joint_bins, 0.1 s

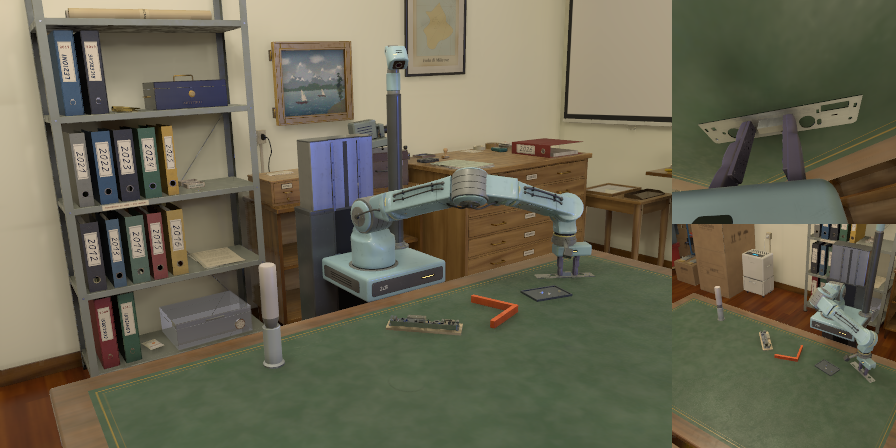R joints -6 69 66 84 -90 84 -92, 521 377 16, 0 -1 -100, -52 -85 1, 33. Torso joints 422. Base. Camera 1636 -1056 608, -84 49 -24, 51 86 -4

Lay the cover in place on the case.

128 128 128 128 128 128 128 72 128 128 128 128
